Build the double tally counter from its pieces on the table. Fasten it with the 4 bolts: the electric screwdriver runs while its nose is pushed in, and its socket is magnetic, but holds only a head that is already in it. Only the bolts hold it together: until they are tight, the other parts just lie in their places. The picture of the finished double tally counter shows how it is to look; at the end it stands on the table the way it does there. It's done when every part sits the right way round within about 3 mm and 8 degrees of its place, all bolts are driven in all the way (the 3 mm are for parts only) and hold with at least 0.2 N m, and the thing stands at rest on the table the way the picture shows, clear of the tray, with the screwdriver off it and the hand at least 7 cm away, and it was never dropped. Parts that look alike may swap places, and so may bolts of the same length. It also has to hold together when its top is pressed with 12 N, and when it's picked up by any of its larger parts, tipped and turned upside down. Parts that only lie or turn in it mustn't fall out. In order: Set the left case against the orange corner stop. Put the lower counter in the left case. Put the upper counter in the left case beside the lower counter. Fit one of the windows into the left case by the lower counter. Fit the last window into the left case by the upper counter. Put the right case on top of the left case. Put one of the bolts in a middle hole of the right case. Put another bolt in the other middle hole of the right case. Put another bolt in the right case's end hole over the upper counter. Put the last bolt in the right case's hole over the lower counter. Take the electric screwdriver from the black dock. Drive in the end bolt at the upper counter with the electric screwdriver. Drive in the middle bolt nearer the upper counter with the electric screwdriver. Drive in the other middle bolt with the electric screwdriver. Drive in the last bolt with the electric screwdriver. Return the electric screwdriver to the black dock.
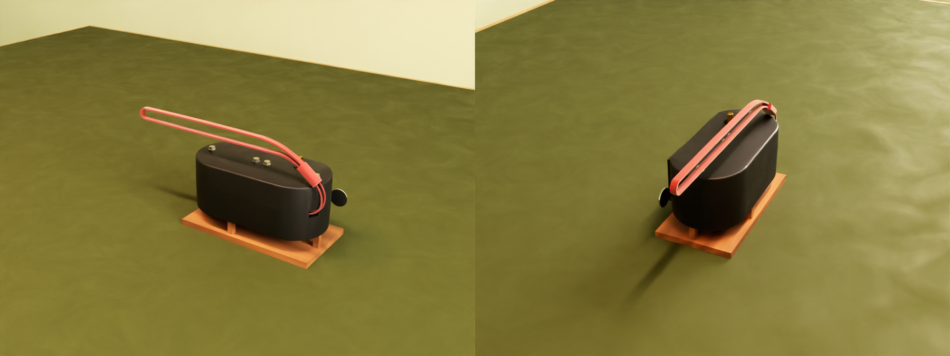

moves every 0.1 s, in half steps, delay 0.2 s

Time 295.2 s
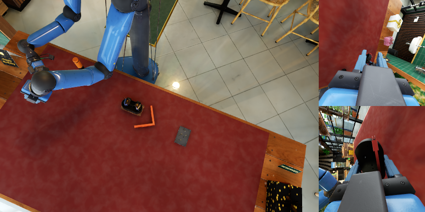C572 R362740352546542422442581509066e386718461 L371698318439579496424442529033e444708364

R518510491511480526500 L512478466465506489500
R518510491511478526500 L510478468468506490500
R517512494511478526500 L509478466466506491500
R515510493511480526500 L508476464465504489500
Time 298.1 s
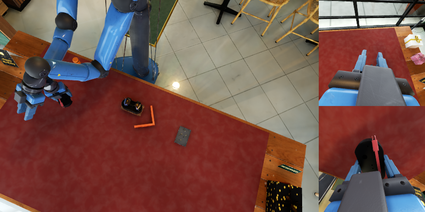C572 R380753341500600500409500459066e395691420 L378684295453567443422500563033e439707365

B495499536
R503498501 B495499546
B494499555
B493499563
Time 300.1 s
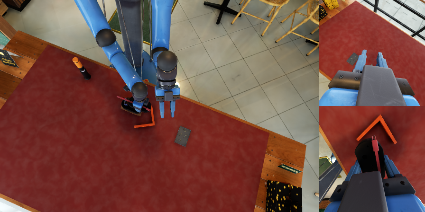C572 R492753332500600500465500406066e447691398 L524683298508567426401500489033e517707391

hold
hold
hold
hold
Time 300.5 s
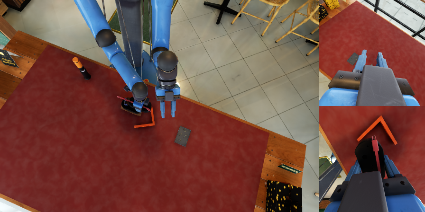C572 R492753332500600501465501406066e447691398 L524684298508567426401500489033e517707391

hold
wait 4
R500500502
R498504501
R496510501
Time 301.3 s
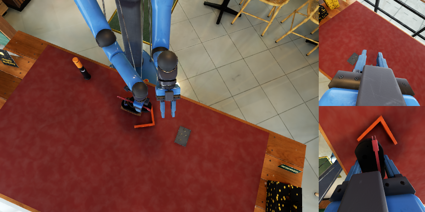C572 R492753332500600500465500406066e447691398 L524683298508567426401500489033e517707391

R494516499500502500500
R496518499
R498514500
R500508500
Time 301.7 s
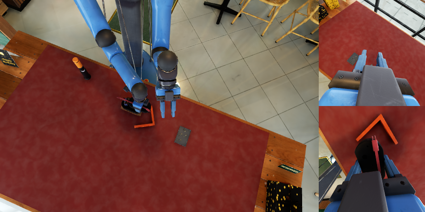C572 R491756332500600501464501407066e447691398 L524683298508567426401500489033e517707391

hold
hold
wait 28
R498500501
R491504502
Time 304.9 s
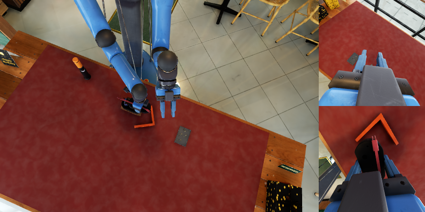C572 R491758332500600501464500407066e447691398 L524684298508567426401500489033e517707391

R482508506
R470516513
R463522516
R461524517
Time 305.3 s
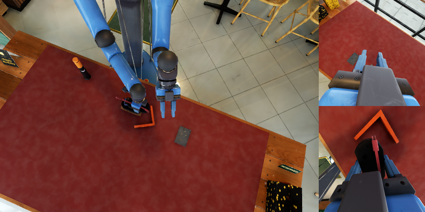C572 R489759333500600500464500407066e445693399 L524684298508567426401500489033e517707391

R465522516
R472522512
R478520507
R485514505
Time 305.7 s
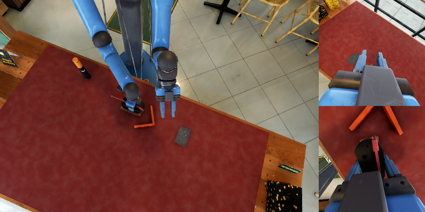C572 R481764337500600501464501407066e439701404 L524683298508567426401500489033e517707391

R491508504
hold
R500500502
hold
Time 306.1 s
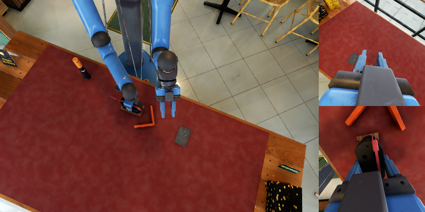C572 R478767338500600501464501407066e437703406 L524684298508567426401500489033e517707391

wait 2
R500502500
R500504500
R500506502
R500506502
hold
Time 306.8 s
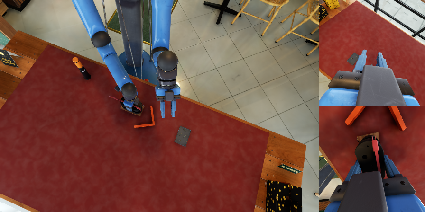C572 R478768338500600501464501407066e437703406 L524684298508567426401500489033e517707391

R501502502
hold
hold
R500504500
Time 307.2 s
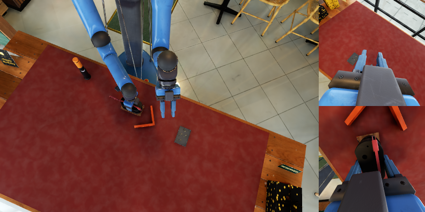C572 R478769338500600500464501407066e437704406 L524683298508567426401500489033e517707391

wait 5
R500500502
R498496500
hold
R500496498
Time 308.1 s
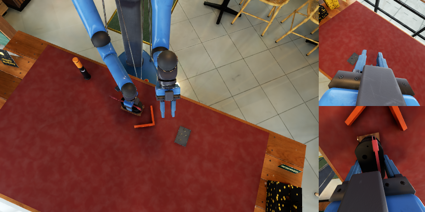C572 R478769338500600500464501407066e437704406 L524683298508567426401500489033e517707391

R500500500
R500504500
R501504502
hold
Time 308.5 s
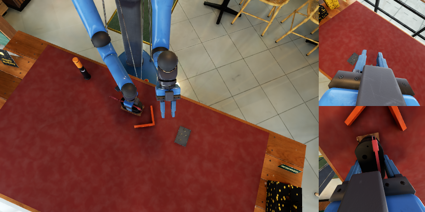C572 R478769338500600501464501407066e437703406 L524684298508567426401500489033e517707391

R501500502
hold
hold
R500500500
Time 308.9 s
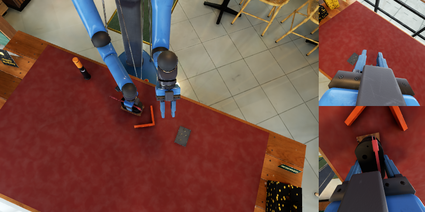C572 R478769338500600500464500407066e437704406 L524683298508567426401500489033e517707391

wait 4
R500500500
R500502500
hold
R498502500
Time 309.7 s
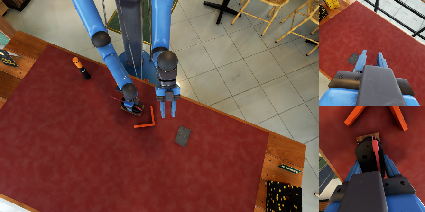C572 R478770338500600501464501407066e437703406 L524683298508567426401500489033e517707391

hold
hold
hold
hold
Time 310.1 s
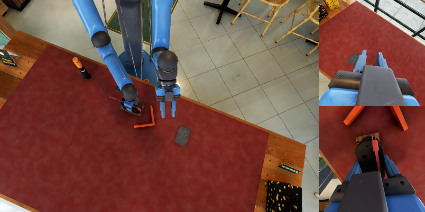C572 R478770338500600501464501407066e437703406 L524684298508567426401500489033e517707391

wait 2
R500502500
R500504500
hold
R500500500
R500502500
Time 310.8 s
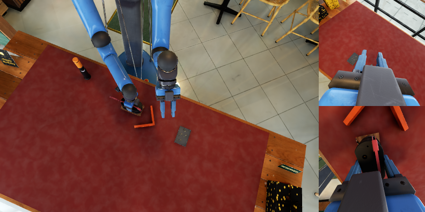C572 R478771338500600501464501407066e437703406 L524684298508567426401500489033e517707391

R500504500
R500504500
hold
hold
